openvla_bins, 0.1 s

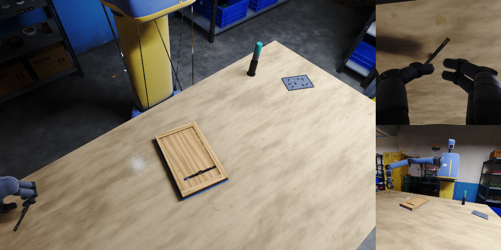R -595 281 888, 0 59 81, 87 -39 29, 17, tips 0 -21 159, 15 19 160, -15 19 160. Base. Camera 954, 1 -60 -80

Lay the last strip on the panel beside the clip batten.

123 131 133 128 131 133 28 128 128 128 128 128 128 128 128 128 128 128 128
